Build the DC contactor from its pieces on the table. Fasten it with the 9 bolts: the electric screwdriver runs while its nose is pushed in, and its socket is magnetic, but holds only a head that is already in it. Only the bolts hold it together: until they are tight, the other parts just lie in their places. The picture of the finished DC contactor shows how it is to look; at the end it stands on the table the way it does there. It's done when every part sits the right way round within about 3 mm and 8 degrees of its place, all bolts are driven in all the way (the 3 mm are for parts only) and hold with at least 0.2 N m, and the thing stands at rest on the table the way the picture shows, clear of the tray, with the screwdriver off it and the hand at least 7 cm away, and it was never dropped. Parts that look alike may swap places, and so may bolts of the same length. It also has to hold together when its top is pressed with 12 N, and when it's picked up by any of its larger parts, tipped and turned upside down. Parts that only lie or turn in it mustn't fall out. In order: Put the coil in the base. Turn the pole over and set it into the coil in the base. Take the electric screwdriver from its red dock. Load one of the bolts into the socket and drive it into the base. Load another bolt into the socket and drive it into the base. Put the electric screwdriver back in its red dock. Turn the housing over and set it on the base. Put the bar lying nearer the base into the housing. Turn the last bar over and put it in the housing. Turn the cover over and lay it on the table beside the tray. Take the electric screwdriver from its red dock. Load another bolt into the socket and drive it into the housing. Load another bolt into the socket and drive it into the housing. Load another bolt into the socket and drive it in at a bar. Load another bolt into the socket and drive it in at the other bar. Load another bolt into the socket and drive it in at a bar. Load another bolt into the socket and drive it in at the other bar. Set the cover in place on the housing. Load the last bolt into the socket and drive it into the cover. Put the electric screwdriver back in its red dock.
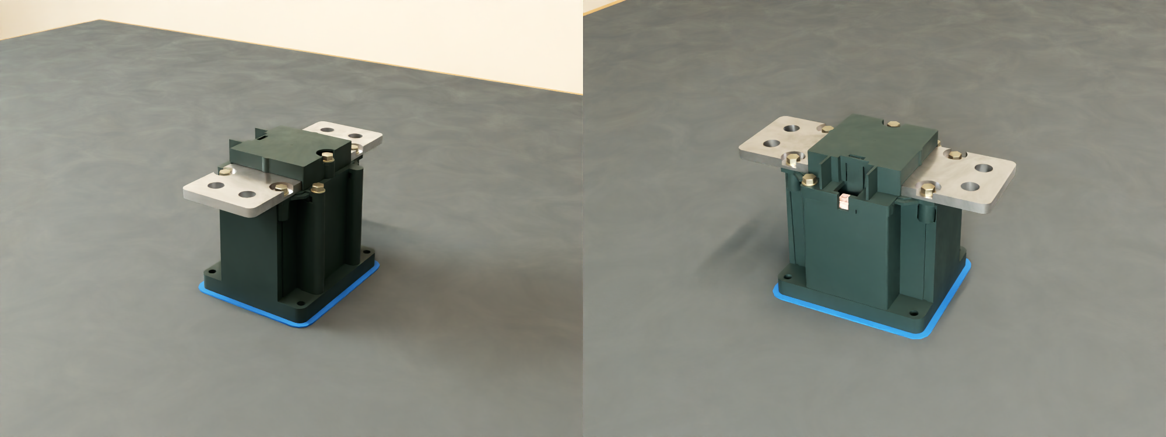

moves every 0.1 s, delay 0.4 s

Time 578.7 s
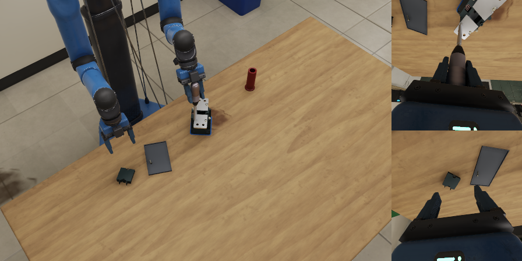C554 R429806450511598482587499550080e388773529 L499785489519589457592500540039e473771582

L500503500
L500504500
L500505500
hold
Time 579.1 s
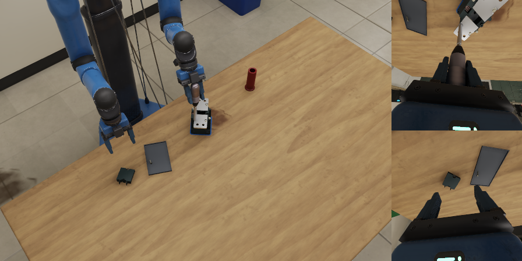C554 R429806450511598482587499550080e388773529 L499786489519588457592500540039e473771583

L500504500
R500500500
hold
L501504500
